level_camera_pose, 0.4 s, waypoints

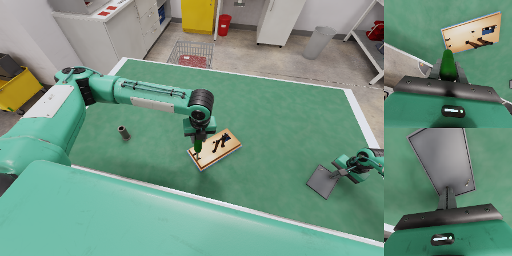R 679 758 248, 0 100 0, -52 0 86, 2. L 25 547 326, 0 100 3, 99 0 12, 33. Base. Camera 773, 0 82 57, 100 0 0
R670689312500600500448500586002 L506637331500600503599500512033 B500500500

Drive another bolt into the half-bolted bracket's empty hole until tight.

R670689312500600500449500586000 L506637331500600503599500512023
